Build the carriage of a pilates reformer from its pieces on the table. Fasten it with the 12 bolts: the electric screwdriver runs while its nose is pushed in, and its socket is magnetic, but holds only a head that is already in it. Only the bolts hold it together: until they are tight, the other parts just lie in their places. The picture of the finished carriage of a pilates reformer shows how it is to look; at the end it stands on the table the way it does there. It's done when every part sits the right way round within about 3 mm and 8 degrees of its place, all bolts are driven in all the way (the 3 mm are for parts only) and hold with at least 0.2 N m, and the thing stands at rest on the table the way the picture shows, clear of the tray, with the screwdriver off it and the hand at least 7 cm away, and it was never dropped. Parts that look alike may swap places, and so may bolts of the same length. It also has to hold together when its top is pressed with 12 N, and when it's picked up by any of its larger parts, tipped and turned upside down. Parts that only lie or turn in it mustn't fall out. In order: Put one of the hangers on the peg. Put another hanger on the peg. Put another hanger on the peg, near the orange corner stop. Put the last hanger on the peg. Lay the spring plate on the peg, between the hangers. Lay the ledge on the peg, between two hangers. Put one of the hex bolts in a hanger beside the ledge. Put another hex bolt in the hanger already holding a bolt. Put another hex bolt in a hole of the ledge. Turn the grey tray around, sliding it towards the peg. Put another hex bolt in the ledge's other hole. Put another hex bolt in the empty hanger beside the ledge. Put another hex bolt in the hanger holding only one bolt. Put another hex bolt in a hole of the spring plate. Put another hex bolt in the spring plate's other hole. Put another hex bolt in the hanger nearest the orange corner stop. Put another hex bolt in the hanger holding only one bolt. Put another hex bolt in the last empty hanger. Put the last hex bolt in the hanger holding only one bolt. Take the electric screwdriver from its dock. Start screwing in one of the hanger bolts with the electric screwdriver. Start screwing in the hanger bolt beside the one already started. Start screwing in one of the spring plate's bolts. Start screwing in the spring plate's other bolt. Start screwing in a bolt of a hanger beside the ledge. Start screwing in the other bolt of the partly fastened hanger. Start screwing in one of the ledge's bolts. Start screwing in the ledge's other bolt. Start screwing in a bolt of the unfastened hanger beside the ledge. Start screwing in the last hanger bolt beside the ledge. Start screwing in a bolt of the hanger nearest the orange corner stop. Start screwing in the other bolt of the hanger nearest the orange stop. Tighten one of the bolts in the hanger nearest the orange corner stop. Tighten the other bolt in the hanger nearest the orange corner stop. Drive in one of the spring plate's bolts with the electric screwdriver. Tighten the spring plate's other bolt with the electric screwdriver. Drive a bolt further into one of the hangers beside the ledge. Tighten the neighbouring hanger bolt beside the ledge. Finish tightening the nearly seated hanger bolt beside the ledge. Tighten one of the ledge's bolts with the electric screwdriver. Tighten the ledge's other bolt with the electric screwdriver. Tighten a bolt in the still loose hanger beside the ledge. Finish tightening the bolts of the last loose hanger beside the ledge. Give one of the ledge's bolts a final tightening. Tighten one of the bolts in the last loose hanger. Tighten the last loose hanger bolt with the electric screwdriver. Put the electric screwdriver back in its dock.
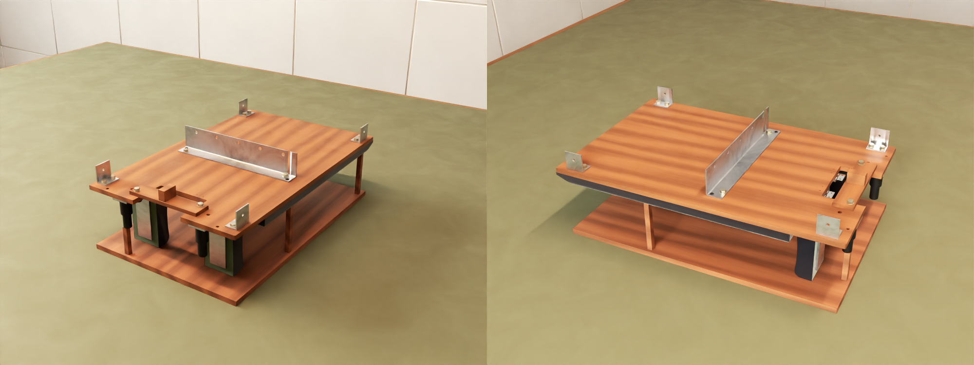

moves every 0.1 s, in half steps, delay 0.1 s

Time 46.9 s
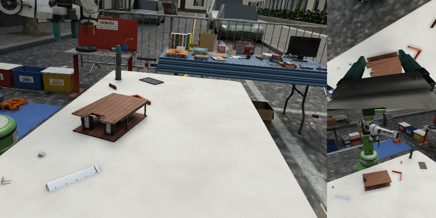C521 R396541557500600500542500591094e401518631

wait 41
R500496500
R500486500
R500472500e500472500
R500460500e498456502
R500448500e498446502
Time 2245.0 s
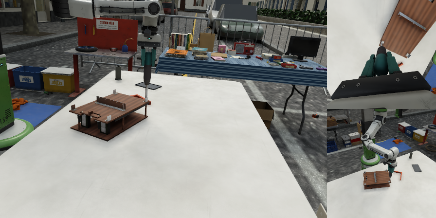C521 R487561545500600496401500486032e407503526

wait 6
R500504500
R500510502
R500512502
hold
R500500500
R500492500
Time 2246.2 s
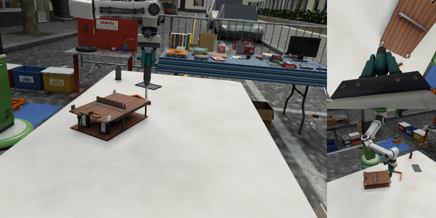C521 R487562545500600495401500485032e407503526

R500490500
hold
hold
hold
hold
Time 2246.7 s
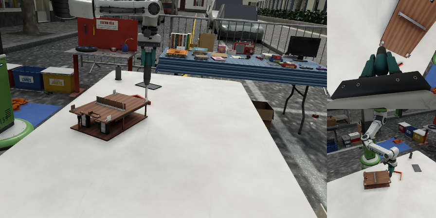C521 R487561545500600496401500486032e407503526

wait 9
R500492500
R500488500
R500484500
R498488500
hold
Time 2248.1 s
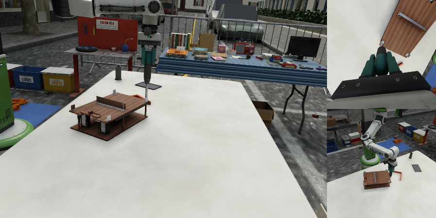C521 R487560545500600496401500486032e407502526

hold
R500498502
hold
hold
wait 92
R500492500
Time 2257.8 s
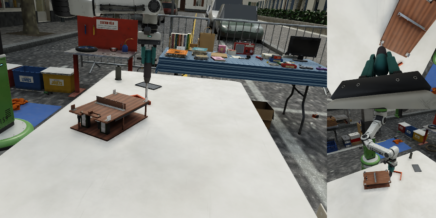C521 R487559545500600496401500486032e407502526

R498486502
R498480502
R498476502
R496478499
R492482497
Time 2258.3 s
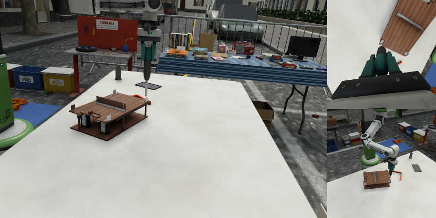C521 R487555546500600496401500486032e407500525

R490490496
R492494497
R494498497
hold
hold
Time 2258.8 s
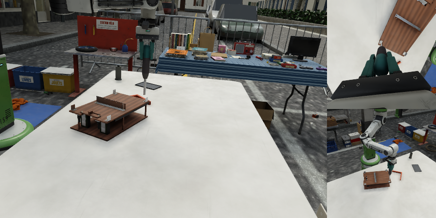C521 R485554545500600496401500486032e405499524

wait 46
R498496498
R499498492
R500500486
R502506490
R500512498
R500516502
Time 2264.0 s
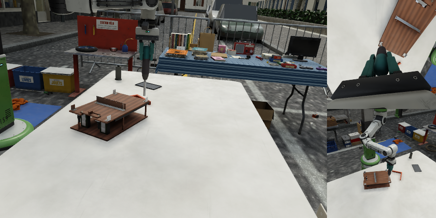C521 R485555543500600496401500486032e405500524

R500514502
R500514500
R500514500
R500510500
R500504500
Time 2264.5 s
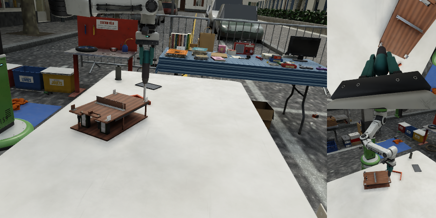C521 R485559543501600496401500486032e405502525

R500500500
R500500500
hold
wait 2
R498500500
hold
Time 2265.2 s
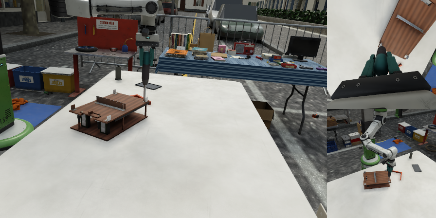C521 R485561543500600496401500486032e405502525

hold
R500500500
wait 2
R500500500500502500500
R500500500500530500500
R500498500500568500500
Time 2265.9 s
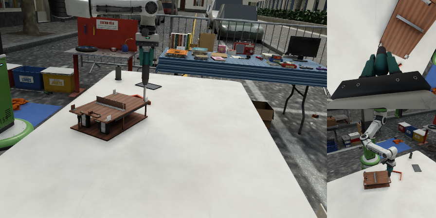C521 R485561543501600496401500487032e405502525

R500498500500588500500e505520509
R500498502500588500500
R499498504500530500500
R500498502500456498500
R500496500500416498500
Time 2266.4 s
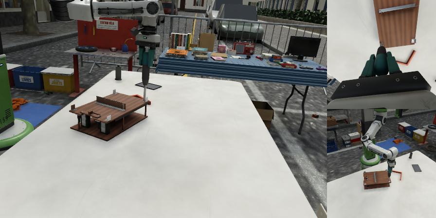C521 R485561543497600496410500543032e406506527

R500496498500408500500
R502496498502408500500
R502496498502408500500
R502496500500406500500
R502496502500412500500
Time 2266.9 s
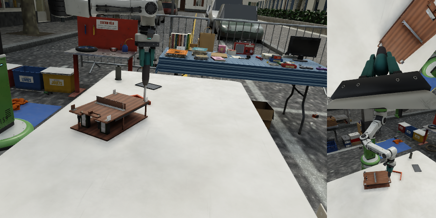C521 R486561543502600497411500455032e404502524

R500496502500470500500
R498496502500542500500
R498496502500582500500e503516507
R496496501500590500500
R498498500500562500500
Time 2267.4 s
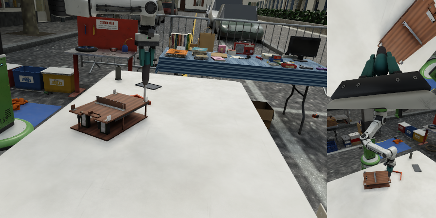C521 R485561543502600496409500459032e404502524

R498498500500526500500
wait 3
R500498500
hold
hold
R500498502
hold
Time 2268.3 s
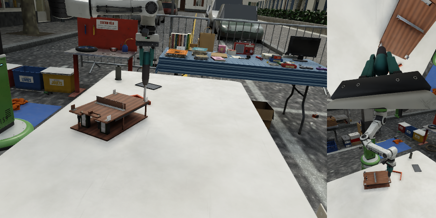C521 R485561543501600495401500486032e405503525

hold
hold
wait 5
R498498500
R498498498
hold
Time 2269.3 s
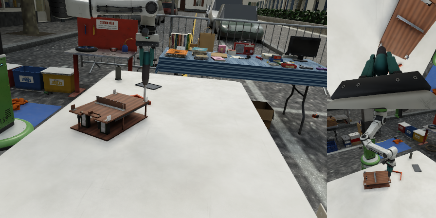C521 R485561543501600495401500486032e405503525

hold
hold
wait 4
R498498498
R497498495
hold
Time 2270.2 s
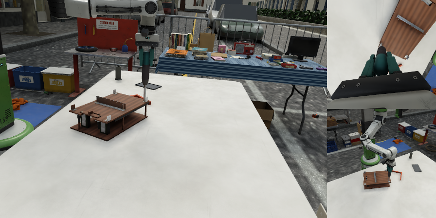C521 R485561542501600496401501486032e404503525

hold
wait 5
R500498500
R502500502
R502504502
R502508500
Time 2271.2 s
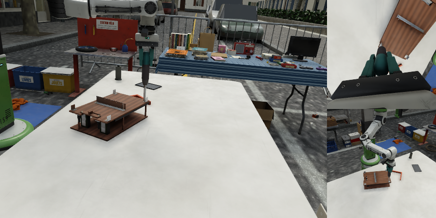C521 R485561542501600496401501486032e404503525

R500510500
R500508500
R500502500
R500492500500500500500
R500492500
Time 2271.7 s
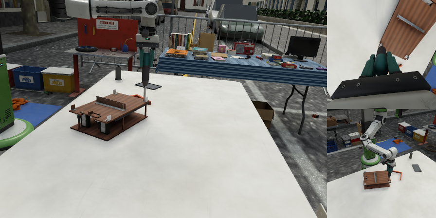C521 R485562543501600496401500486032e405503525

R500492500
hold
R500494500
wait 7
R498496500
R498498500
R498502500
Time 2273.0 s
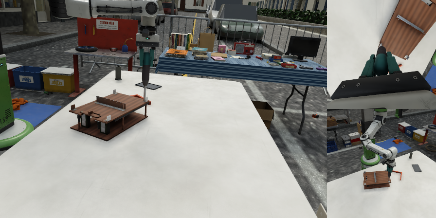C521 R485561543501600495401500486032e405503525

R498506500
R498510500
R498510500
hold
R498498500
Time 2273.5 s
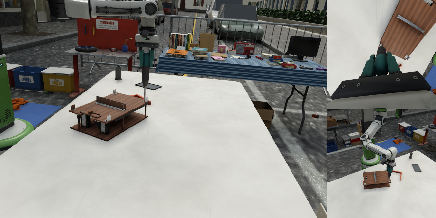C521 R485562542501600496401501485032e404503525

R500492500
R500494500
hold
hold
hold
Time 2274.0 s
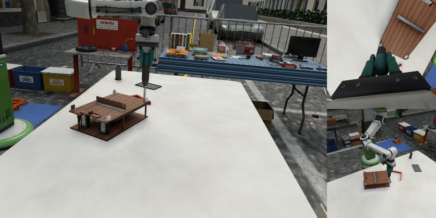C521 R485561542501600496401500486032e404503525

hold
R498498500
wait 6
R500498500
R500494500
R500492500
R500488500
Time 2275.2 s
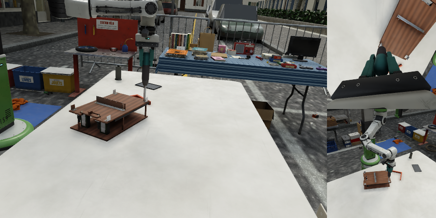C521 R485561542501600496401500486032e404503525

R500484500
hold
R498494502
hold
hold
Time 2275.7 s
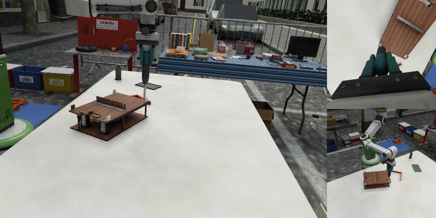C521 R485559542501600496401500486032e405502525

hold
hold
hold
hold
hold
R500498500
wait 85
R498490502
R498482502
R498470502
R497462504
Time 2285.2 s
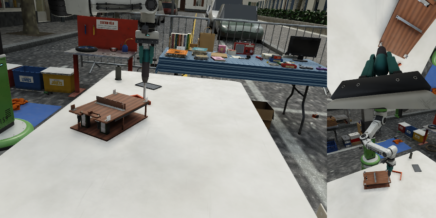C521 R485558543501600496401500486032e404501524

R496458511500496500500
R492460523500492500500
R484472546500488500500
R476484567500482500500
R471492582500476500500
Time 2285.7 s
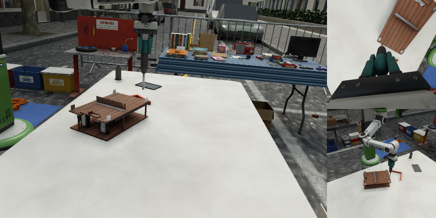C521 R483549548501600496402500481032e405497523

R468496590500474500500
R465498595500474500500e514516513
R465500597502472500500
R465500595502472502500e526500515
R465498593500474502500e534476514
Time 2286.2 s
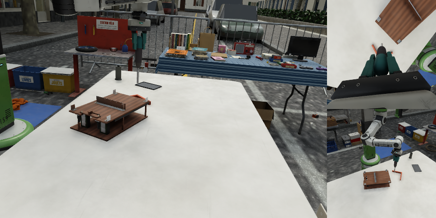C521 R474549575502600496410500455032e407500526

R465496593500474500500
R467496594500474500500
R467498594500472500500
R469498594500472500500
R467498594502474500500
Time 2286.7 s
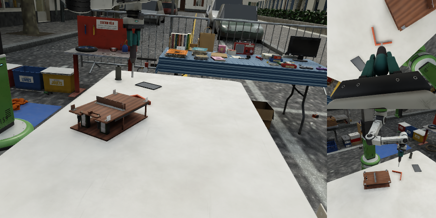C521 R465549601503600496425500434032e418498532

R467498594502474500500
R465496595500472500500
R463496595500472500500
R465498595500474500500
R467500594500474500500
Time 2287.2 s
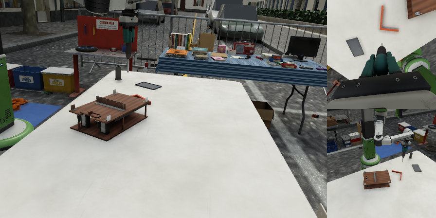C521 R456549627504600497444500417032e433498546

R467500594500472500500
R465498593502472500500
R467498594502474500500
R469498594500474500500
R471500596500474500500
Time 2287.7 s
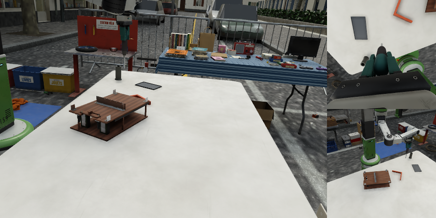C521 R447549652504600498466500406032e446498568

R469500596500474500500e526506598
R467500594500472500500
R464498593502472500500
R465498595502474500500
R467500596500474500500
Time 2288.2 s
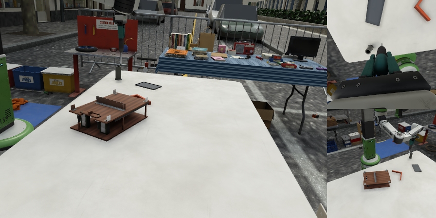C521 R439550678504600499491500400032e453498595

R468498592500474500500
R469496584502476500500
R476496567502482500500
R484498548500488500500
R492498525500494498500
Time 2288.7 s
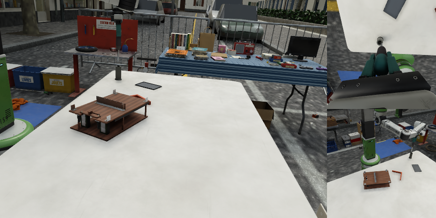C521 R431550700504600500512500401032e453496620

hold
hold
hold
R500498500
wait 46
R500498500
R500504498
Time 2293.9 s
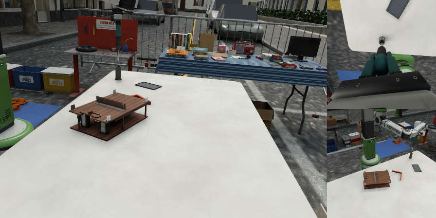C521 R431550702505600501513500401032e452496623

R502510498
R504518499
R504526499500498502500
R501532496
R499534496
